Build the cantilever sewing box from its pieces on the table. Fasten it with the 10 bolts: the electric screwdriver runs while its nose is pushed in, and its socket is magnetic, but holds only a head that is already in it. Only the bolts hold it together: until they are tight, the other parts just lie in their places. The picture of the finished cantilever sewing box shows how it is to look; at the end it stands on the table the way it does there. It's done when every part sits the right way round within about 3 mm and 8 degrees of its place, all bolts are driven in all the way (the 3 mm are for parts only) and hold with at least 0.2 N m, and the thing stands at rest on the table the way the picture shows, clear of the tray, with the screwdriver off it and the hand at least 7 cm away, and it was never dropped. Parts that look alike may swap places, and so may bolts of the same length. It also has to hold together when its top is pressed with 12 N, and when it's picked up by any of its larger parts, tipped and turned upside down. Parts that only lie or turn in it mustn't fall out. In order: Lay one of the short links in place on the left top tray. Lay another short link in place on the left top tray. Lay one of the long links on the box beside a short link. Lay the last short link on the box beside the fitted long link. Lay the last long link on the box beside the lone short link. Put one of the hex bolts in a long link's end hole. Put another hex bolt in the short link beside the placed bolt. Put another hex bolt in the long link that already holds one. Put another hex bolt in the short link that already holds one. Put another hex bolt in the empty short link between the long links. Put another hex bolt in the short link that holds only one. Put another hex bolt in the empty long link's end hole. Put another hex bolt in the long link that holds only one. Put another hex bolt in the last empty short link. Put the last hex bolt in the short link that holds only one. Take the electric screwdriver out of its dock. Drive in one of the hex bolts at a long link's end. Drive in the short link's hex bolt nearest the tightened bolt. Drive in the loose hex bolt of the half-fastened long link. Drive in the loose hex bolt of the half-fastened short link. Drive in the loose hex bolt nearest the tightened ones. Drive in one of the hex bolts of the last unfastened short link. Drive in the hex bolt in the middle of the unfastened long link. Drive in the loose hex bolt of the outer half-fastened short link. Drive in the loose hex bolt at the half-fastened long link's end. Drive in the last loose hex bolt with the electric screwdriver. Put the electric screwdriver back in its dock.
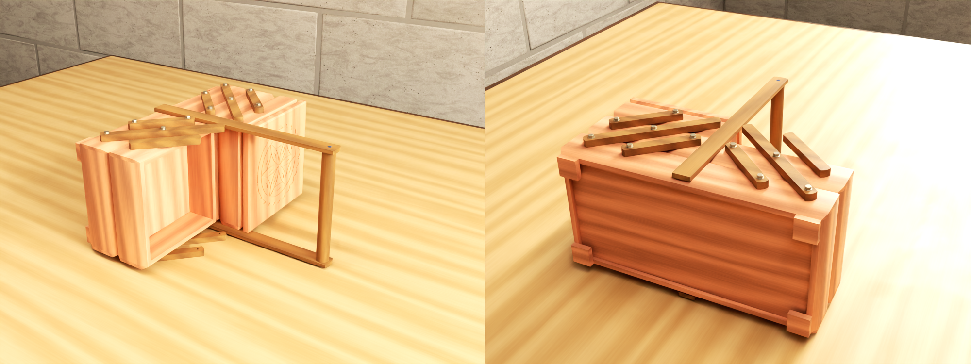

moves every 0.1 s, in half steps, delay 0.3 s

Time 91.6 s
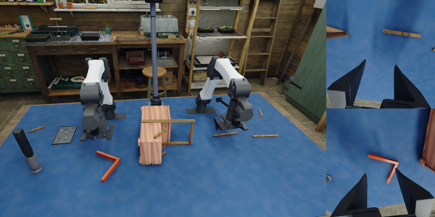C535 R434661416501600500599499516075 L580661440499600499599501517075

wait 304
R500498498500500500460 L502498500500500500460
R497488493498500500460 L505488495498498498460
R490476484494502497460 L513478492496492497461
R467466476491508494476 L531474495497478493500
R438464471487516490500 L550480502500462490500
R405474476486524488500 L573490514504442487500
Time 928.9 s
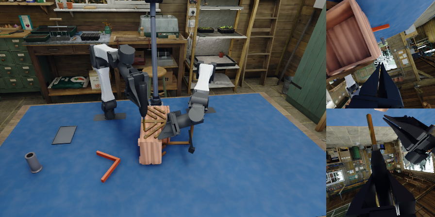C535 R485611405553536423581505558035 L498646405405531494488447416004

hold
hold
hold
hold
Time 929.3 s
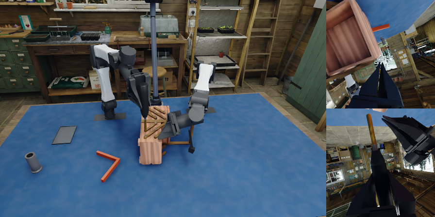C535 R486611405553535423581505558035 L498646405405531494488447416004

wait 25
R507460483
R504472478 L498500502
R504480476 L497502504
R506478479 L497504504
R509468481 L498502502
R511458484 L496500499
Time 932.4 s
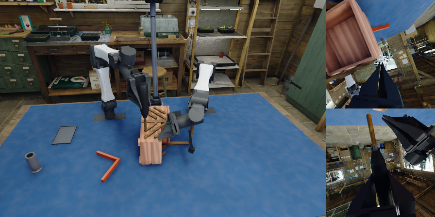C535 R486611405553534422582505557035 L498646405405531494488447416004

L498504500500500500500
L500512502505498497500
L506522503509496495500
L510536504513494492500
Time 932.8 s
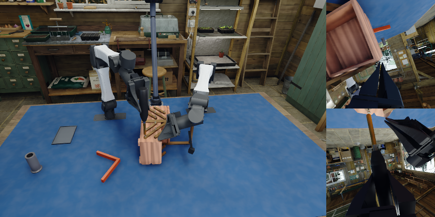C535 R485615404552535422582505557035 L498648406405531495488447416004

L513548506518492489500
L517558509521490485500
L519562509523488484500
hold
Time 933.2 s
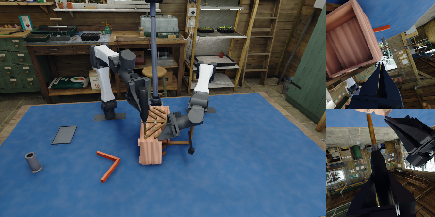C535 R485615404552535422582505557035 L498648406405531495488447416004

L518558511525488482500
hold
hold
hold
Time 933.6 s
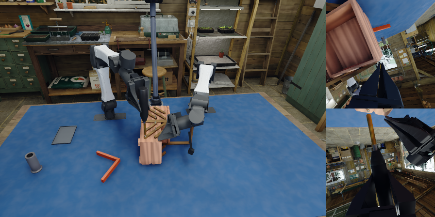C535 R485615404552534422582505557035 L498649406405530495488447416003

hold
hold
hold
hold
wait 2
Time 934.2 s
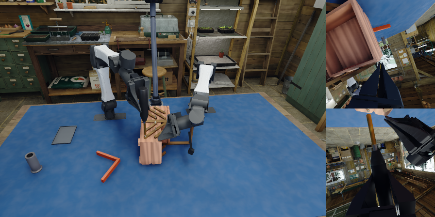C535 R485615404552534422582505557035 L498649406405530495488448416003

hold
hold
hold
hold
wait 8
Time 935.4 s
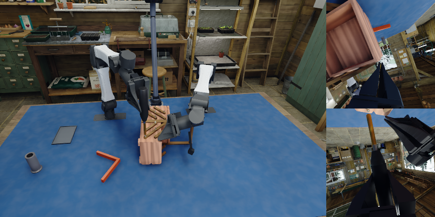C535 R485615404552534422582505557035 L498649406405530495488448416003

hold
hold
hold
hold
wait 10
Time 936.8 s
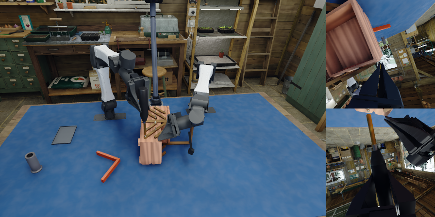C535 R485615404552535422582505557035 L498649406405530495488448416003

hold
hold
hold
hold
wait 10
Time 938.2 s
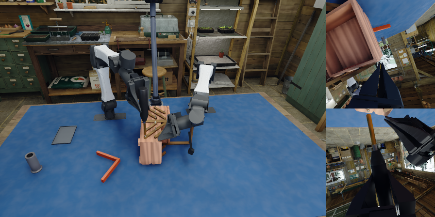C535 R485615404552535422582505557035 L498649406405530495488448416003

hold
hold
hold
hold
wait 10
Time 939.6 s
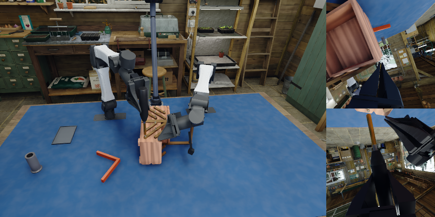C535 R485615404552535422582505557035 L498649406405530495488448416003

hold
hold
hold
hold
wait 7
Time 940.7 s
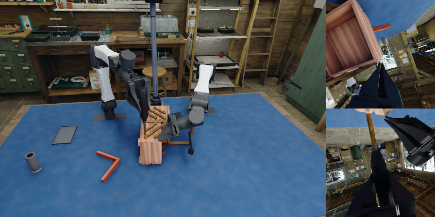C535 R485615404552534422582505557035 L498649406405530495488448416003

hold
hold
hold
hold
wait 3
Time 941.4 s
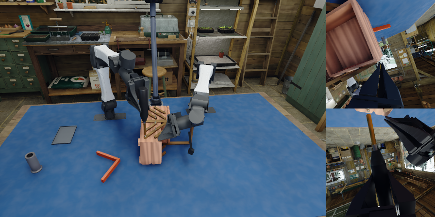C535 R485615404552534422582505557035 L498649406405530495488448416003

hold
hold
hold
hold
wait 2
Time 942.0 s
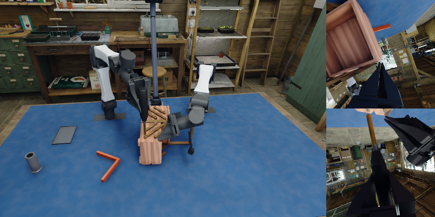C535 R485615404552534422582505557035 L498649406405530495488448416003

hold
hold
hold
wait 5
R512458490
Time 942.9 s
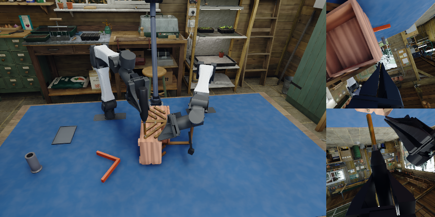C535 R485615404552534422582505557035 L498649406405530495488448416003

R513462492
R513464492
R512464490
R510462487
R510460487484502487500
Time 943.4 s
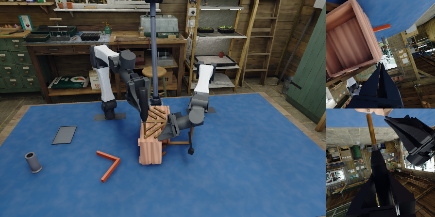C535 R486615404552534422582505557035 L498649406405530495488448416003

R508464487486502489500
R508468489487502490500
R506472489
R506476489489502492500
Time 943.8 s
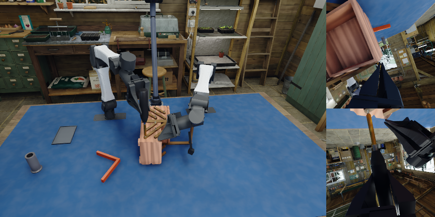C535 R486617405552535422582505557035 L498649406405530495488448416003

R506478489491502492500
R504480488
L519558509523488482500
hold
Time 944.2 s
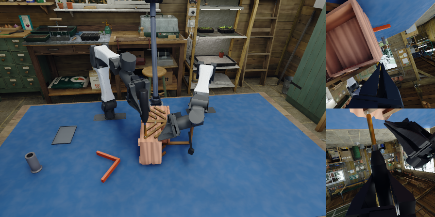C535 R486618405552535422582505557035 L498649406405530495488448416003

R506480491
hold
hold
hold
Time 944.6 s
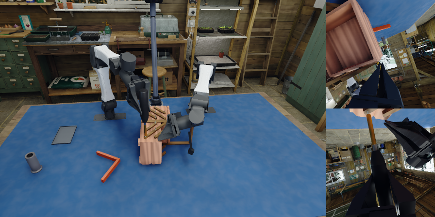C535 R486618404552535422582505557035 L498649406405530495488448416003

hold
hold
hold
hold
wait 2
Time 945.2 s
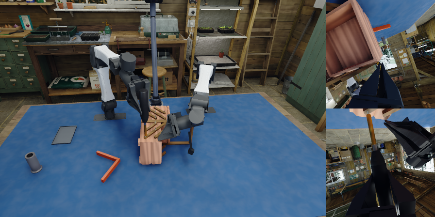C535 R486618405552535422582505557035 L498649406405530495488448416003

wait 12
R503496494498502498500
R498522502506502503500
R492550511515502509500
R485576520524502516500
R482582523528502517500
R482578523
hold
R484574524526500516500
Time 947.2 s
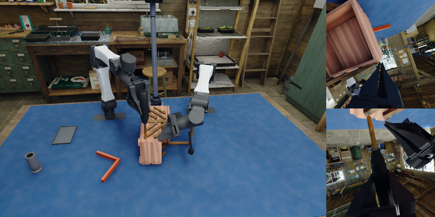C535 R486619405552536422582505557035 L498649406405530495488448416003

hold
hold
hold
hold
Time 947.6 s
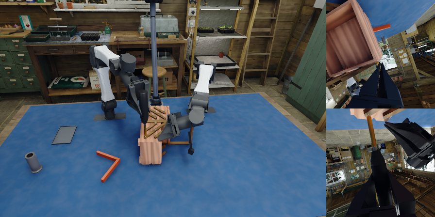C535 R486620405551536422582505557035 L498649406405530495488448416003

hold
hold
hold
hold
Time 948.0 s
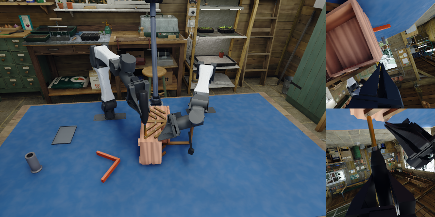C535 R486621405551536422582505557035 L498649406405530495488448416003

hold
hold
hold
hold
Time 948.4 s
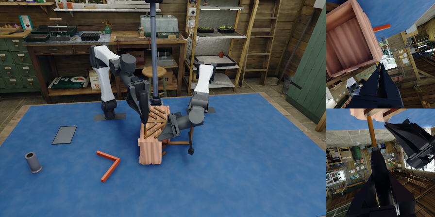C535 R486621405551536422582505557035 L498649406405530495488448416003

hold
hold
hold
hold
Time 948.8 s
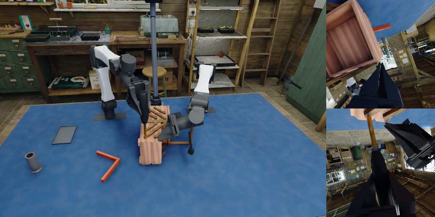C535 R486621405551536422582505557035 L498649406405530495488448416003

hold
hold
hold
hold
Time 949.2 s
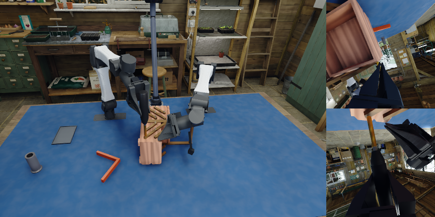C535 R486621405551536422582505557035 L498649406405530495488448416003

hold
hold
hold
hold
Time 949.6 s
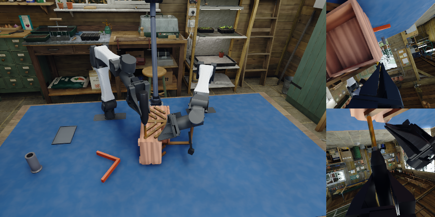C535 R486621405551536422582505557035 L498649406405530495488448416003

hold
hold
hold
hold
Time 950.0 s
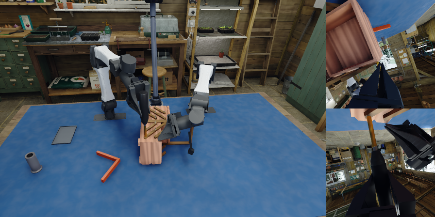C535 R486621405551537422582505557035 L498649406405530495488448416003

hold
hold
hold
hold
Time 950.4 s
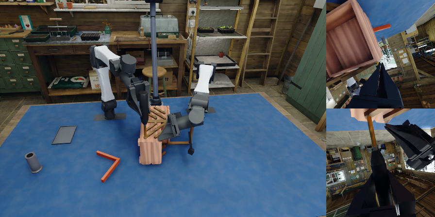C535 R486621405551537422582505557035 L498649406405530495488448416003

hold
hold
hold
hold
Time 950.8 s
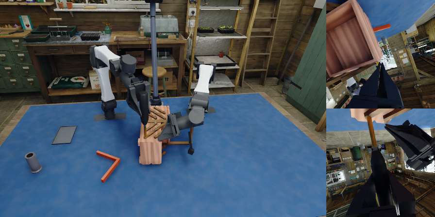C535 R486621404551537422582505557035 L498649406405530495488448416003

hold
hold
hold
hold
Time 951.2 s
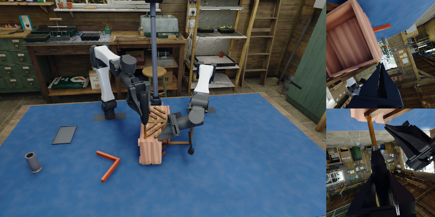C535 R486621405552537423582505557035 L498649406405530495488448416003

hold
hold
hold
hold
